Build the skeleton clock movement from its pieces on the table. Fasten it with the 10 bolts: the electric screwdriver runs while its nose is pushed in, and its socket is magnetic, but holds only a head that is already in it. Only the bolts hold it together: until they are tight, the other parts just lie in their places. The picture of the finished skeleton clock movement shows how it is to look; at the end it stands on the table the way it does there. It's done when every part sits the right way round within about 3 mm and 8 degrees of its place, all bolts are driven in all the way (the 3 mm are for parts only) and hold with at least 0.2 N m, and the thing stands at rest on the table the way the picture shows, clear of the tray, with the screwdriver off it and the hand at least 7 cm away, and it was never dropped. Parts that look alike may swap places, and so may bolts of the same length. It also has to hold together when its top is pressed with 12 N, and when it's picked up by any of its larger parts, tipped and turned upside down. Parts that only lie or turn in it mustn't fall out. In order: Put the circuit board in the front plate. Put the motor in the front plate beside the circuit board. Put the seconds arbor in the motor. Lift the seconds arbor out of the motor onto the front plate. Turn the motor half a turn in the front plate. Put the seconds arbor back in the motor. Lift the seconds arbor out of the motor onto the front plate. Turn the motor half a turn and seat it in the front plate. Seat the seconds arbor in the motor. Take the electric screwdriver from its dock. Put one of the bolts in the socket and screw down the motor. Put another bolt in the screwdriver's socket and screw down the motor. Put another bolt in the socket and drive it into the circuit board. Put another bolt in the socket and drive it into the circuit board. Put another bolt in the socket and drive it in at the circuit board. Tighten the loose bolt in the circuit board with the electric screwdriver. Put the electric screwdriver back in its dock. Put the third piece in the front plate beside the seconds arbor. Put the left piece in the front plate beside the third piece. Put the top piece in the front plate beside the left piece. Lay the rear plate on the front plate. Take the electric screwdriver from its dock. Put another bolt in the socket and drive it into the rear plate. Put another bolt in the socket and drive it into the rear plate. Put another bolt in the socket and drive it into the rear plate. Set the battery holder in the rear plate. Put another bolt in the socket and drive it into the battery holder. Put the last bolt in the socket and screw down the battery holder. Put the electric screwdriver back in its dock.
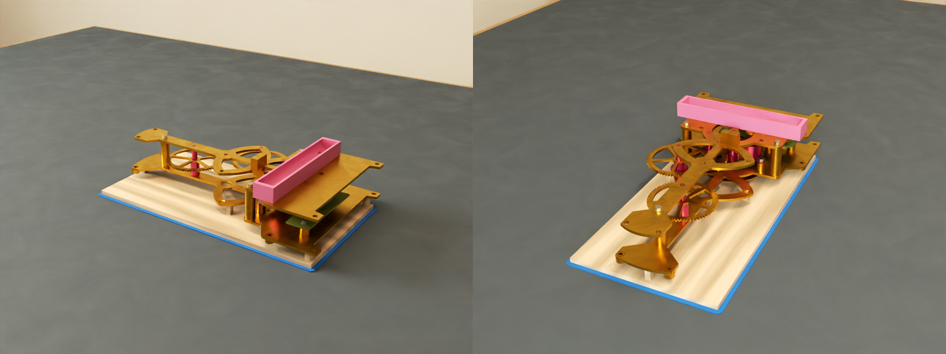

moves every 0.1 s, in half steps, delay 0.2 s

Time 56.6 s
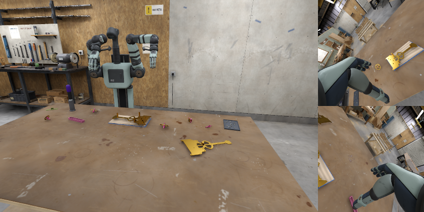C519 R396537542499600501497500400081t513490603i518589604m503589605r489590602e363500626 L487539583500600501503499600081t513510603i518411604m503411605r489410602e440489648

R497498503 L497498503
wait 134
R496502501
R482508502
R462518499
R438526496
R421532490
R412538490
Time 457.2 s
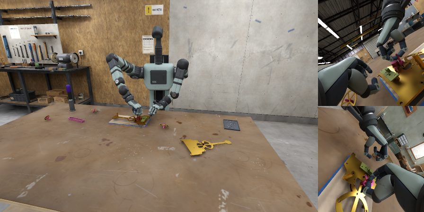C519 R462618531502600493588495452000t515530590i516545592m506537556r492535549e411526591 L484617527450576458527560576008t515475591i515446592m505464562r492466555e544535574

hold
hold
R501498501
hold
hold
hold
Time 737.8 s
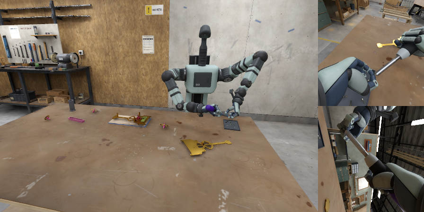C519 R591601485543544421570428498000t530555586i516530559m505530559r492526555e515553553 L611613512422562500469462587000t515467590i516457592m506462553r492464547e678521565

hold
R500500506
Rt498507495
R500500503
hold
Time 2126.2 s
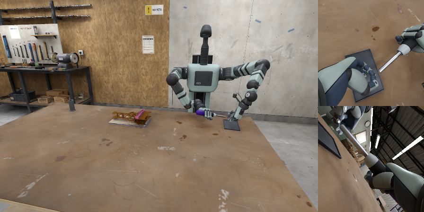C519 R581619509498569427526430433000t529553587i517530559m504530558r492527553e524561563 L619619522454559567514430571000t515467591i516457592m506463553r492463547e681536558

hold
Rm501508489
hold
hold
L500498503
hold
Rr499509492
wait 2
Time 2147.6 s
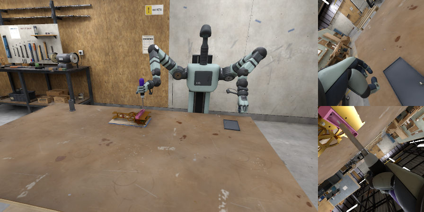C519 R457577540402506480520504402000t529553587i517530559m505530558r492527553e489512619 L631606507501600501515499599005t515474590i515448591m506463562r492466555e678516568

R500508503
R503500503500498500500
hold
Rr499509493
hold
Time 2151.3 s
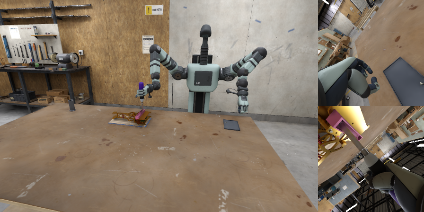C519 R457581540402506479521504402000t529553587i517530559m505530558r493527553e493511611 L631606507501600501515499599005t515474590i515448591m506463562r492466555e678516568

hold
R501498501
Rr499509492
R501500501
hold
R500498503m500508490
hold
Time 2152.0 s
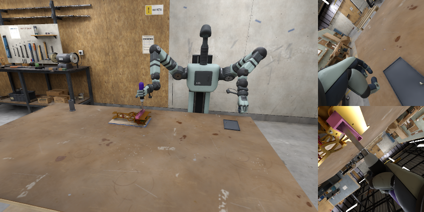C519 R457582540402506479521504402000t529553587i517530559m505530558r492527553e492511611 L631606508501600501515499599005t515474590i515448591m506463562r492466555e678516568

hold
hold
hold
Ri502508489
hold
hold
hold
hold
Ri501508489
hold
Rr499509493
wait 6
Rm499508490
hold
hold
hold
R501496504m500508490
R501494504
Rm501508490
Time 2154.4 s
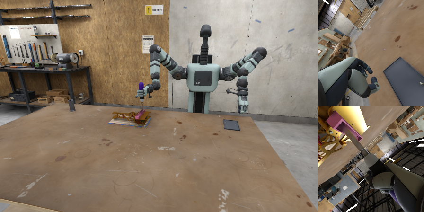C519 R457582540402506479521504402000t529553587i517531559m504530558r492527553e492511611 L631606507501600501515499599005t515474590i515448591m506463562r492466555e678516568

hold
hold
R501498504
R501500504
Ri501507488
hold
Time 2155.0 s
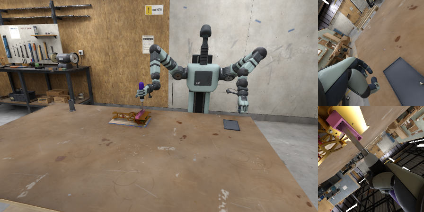C519 R457582540402506479521504402000t529553587i517531559m505530558r492527553e493511611 L631606507501600501515499599005t515474590i515448591m506463562r492466555e678516568

hold
R503498503
Rm500507489
hold
R500498503r500509492
hold
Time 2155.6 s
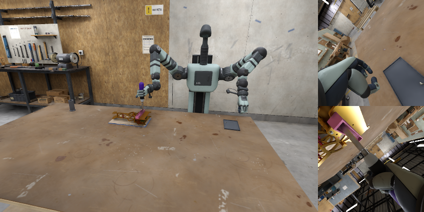C519 R457582540402506479521504402000t529553587i517530559m505530558r492527553e492511611 L631606507501600501515499599005t515474590i515448591m506463562r492466555e678516568

hold
hold
hold
Rm500508490
hold
hold
Rr499509493
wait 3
R500500503
hold
hold
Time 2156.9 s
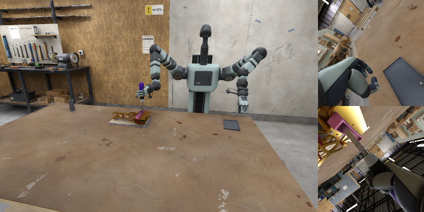C519 R457582540402506479521504402000t529553587i517530559m504530558r492527553e493511611 L631606507501600501515499599005t515474590i515448591m506463562r492466555e678516568

hold
hold
R503500503
hold
hold
hold
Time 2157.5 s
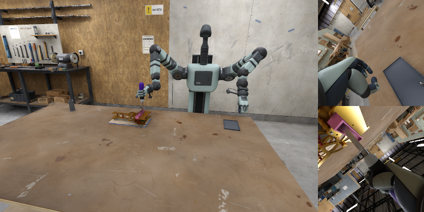C519 R457582540402506479521504402000t529553587i516530559m504530558r492527553e492511611 L631606508501600501515499599005t515474590i515448591m506463562r492466555e678516568

R500500503m501508490
hold
R500498503
hold
hold
Rm500508490
hold
hold
hold
hold
Ri502508489
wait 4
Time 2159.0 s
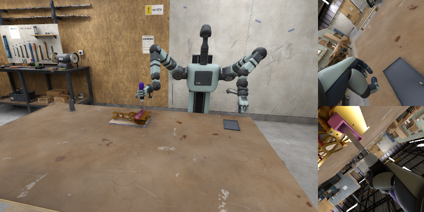C519 R457582540402506479521504402000t529553587i517530559m505530558r492527553e493511611 L631606507501600501515499599005t515474590i515448591m506463562r492466555e678516568

hold
hold
hold
Rm500508490
hold
Ri501507488
Rr499509492
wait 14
Rr499510493
hold
R500500503
R500504503
R500506503
R501506501m500507489
R501506501501500501500
hold
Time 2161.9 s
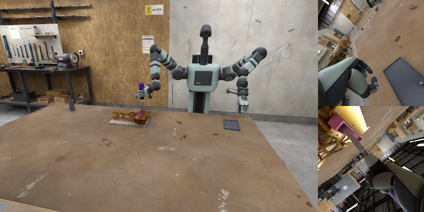C519 R457582540402506479521503402000t529553587i517530559m505530558r492527553e493511610 L631606508501600501515499599005t515474590i515448591m506463562r492466555e678516568

R501506504
R501508504r500509492
hold
hold
R500506503i501508489m500508490
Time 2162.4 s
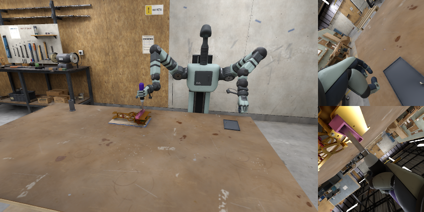C519 R457583540402506479521504402000t529553587i517530559m504529558r492527553e493511610 L631606508501600501515499599005t515474590i515448591m506463562r492466555e678516568

R500508503
hold
hold
hold
R500508503
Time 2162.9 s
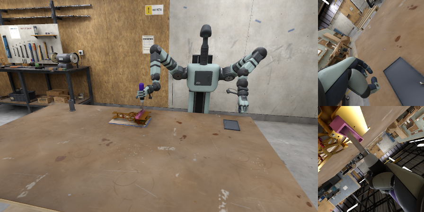C519 R457583540402506479521504402000t529553587i516531559m504530558r492527553e493511609 L631606508501600501515499599005t515474590i515448591m506463562r492466555e678516568

Rr499510493
hold
hold
hold
hold
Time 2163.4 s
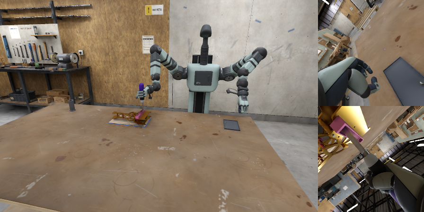C519 R457583540402507479521504402000t529553587i516531559m504530558r492527553e493511609 L631606508501600501515499599005t515474590i515448591m506463562r492466555e678516568

Rm501508490
R503508503r500509493
hold
hold
hold
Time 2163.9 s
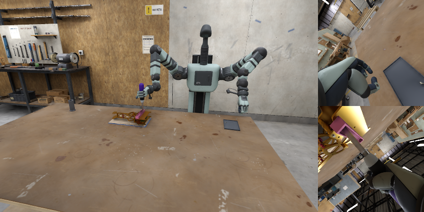C519 R457584540402506479521504402000t529553587i516531559m505530558r492527553e493512609 L631606508501600501515499599005t515474590i515448591m506463562r492466555e678516568

hold
Ri502507488
hold
hold
R500508503
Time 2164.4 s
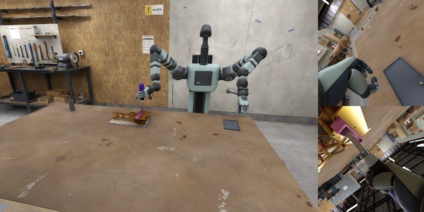C519 R457584540402506479521504402000t529553587i517531559m505530558r492527553e493512609 L631606508501600501515499599005t515474590i515448591m506463562r492466555e678516568

hold
hold
hold
Rr499509492
hold
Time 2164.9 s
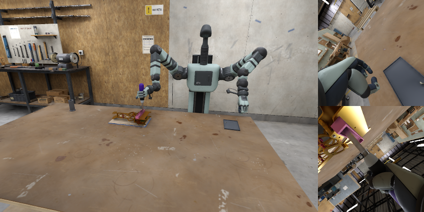C519 R457584540402506479521504402000t529553587i517530559m505530558r492527553e493512608 L631606508501600501515499599005t515474590i515448591m506463562r492466555e678516568

hold
hold
R500508503i501507488m500507489
R500508503
hold
